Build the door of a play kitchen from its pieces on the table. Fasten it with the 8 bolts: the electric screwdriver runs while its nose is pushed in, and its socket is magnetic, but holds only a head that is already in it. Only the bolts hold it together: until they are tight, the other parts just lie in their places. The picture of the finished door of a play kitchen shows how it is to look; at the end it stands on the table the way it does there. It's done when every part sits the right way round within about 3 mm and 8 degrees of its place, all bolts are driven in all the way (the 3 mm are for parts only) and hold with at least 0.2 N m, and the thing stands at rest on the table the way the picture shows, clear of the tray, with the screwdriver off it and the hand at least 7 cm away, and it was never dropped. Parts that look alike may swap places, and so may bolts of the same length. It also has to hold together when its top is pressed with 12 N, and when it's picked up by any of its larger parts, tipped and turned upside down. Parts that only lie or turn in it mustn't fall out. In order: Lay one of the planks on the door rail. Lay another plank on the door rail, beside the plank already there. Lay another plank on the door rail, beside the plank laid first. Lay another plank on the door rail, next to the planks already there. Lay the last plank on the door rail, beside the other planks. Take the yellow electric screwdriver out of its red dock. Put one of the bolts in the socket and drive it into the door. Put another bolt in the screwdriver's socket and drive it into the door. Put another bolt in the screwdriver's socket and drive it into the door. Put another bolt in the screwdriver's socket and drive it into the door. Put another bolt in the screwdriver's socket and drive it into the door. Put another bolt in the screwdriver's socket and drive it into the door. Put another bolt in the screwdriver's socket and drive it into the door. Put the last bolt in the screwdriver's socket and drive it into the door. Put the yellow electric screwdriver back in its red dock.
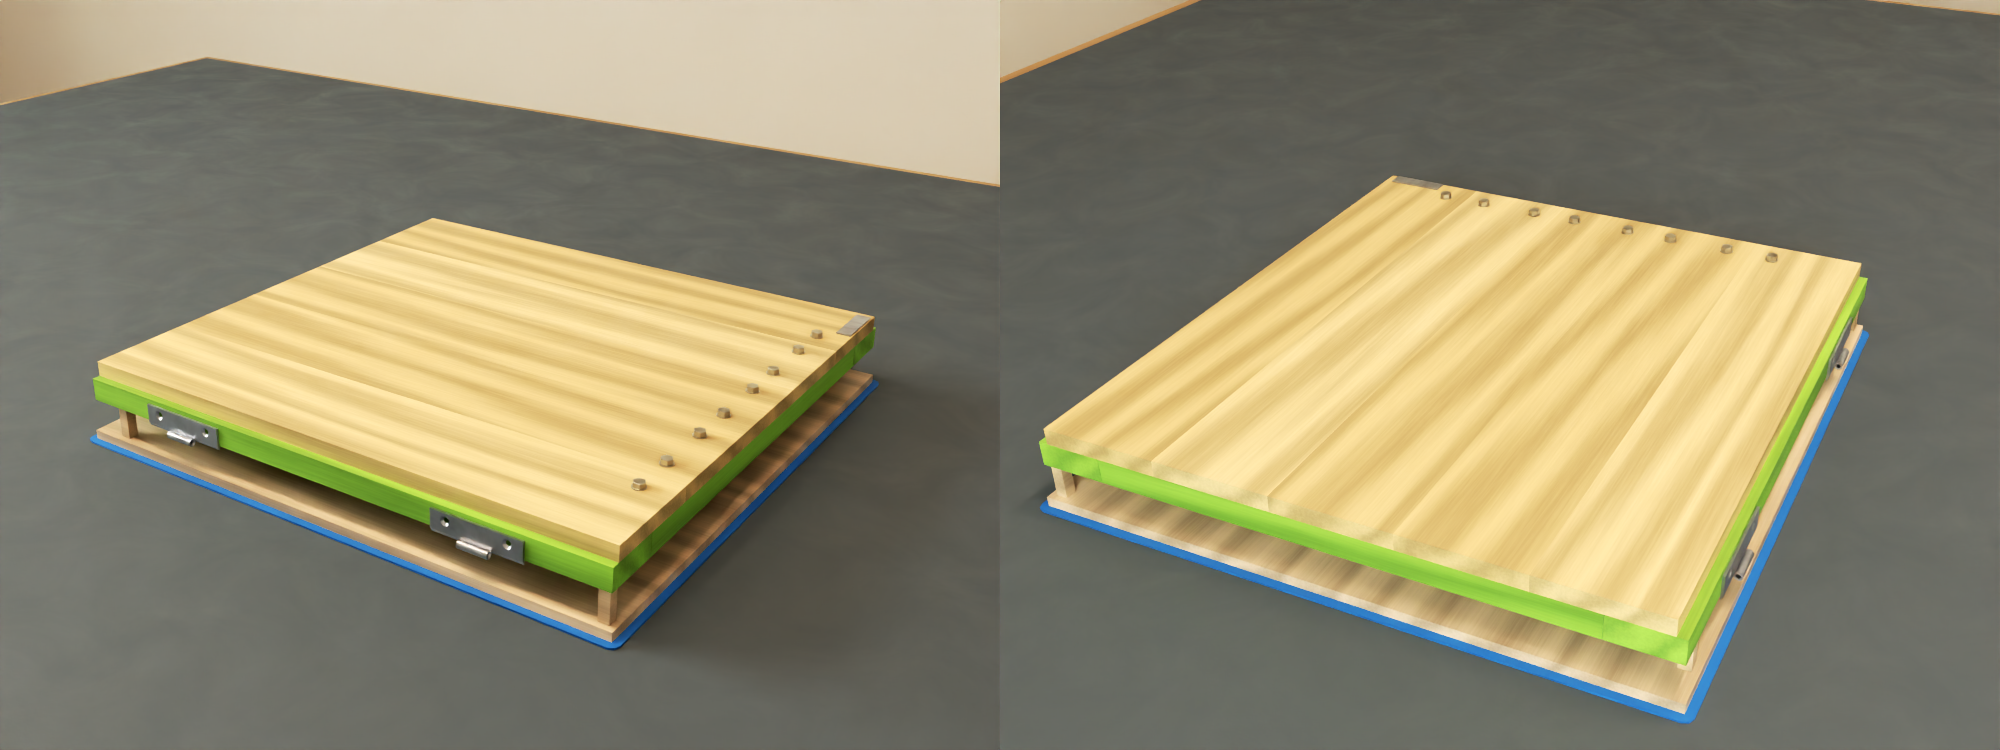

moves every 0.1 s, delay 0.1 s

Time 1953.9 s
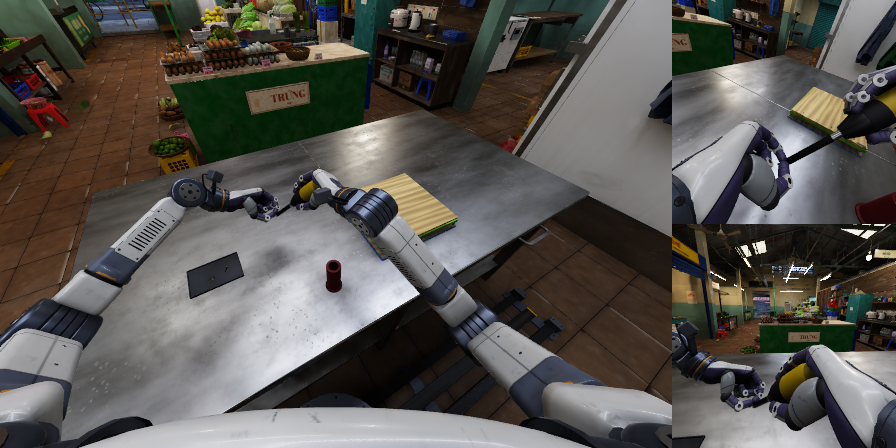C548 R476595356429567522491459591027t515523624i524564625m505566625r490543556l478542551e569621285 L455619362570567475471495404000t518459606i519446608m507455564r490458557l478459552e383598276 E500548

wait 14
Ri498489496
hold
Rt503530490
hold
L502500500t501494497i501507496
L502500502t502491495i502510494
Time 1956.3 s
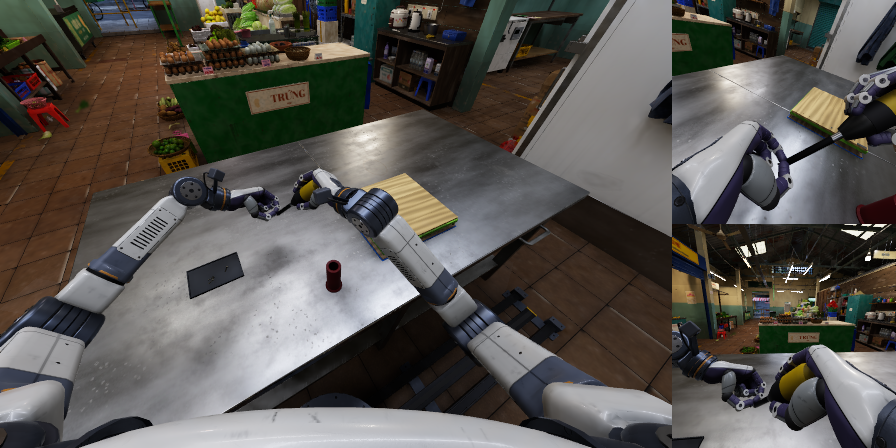C548 R476595356429567523491459591027t515523624i524564625m505566625r490543556l478542551e569621285 L456618363570567475472494404000t518459606i519446608m507455564r490457556l478459551e383598277 E500548

L504496498499498503500m500500499
Rt504530490 L503497499499498504500
L503497499500499503500
Ll500499500
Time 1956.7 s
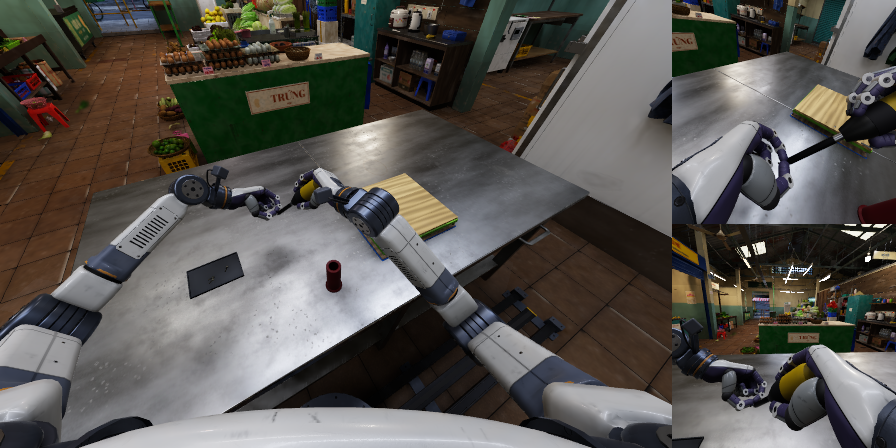C548 R476594356429567523491459591027t515523624i524564625m505566625r490543556l478542551e570621285 L456618363567570476474492404000t518459606i521446608m507455563r490457556l478459551e383597277 E500548

L504498499501502498500
Rm501489496 L504498500501503495500
L504498500501503495500
L503498499
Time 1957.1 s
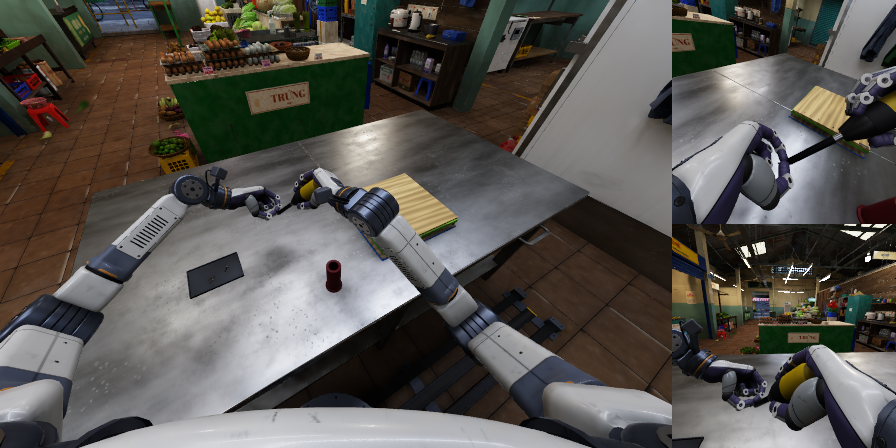C548 R476594356429567523491459591027t515523624i524564625m506566625r490543556l478542551e570621285 L456618363569568475472494404000t518459606i521446608m507455563r490457556l478458551e383598277 E500548

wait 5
Rt504530490
hold
hold
L504498498501500499500
hold
